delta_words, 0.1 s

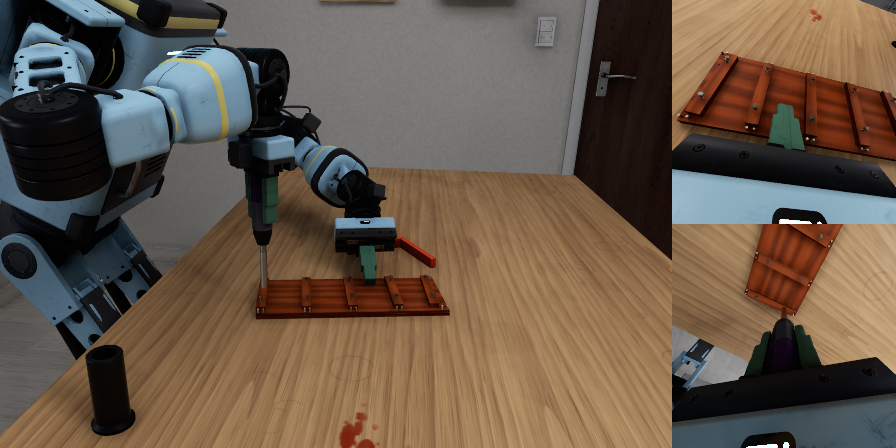R -111 265 832, 0 100 0, 66 0 -75, 30. L 64 408 913, 6 50 -86, -100 1 -7, 0. Base. Camera 431, 0 32 95, 100 -1 0

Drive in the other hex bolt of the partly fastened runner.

R right 1 near 1 tipaway 0 close 30 L left 1 down 16 away 3 tipaway 2 tipleft 1 open 1
